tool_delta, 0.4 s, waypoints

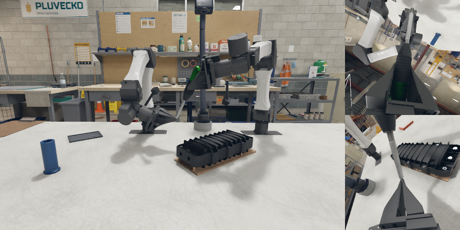R 6 184 744, 90 44 -4, -18 29 -94, 2. L 69 49 690, -95 17 28, -22 27 -94, 35. Camera 312, 0 22 98, 100 0 0

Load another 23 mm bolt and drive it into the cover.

R502501499500502500498 L500500500499500501490
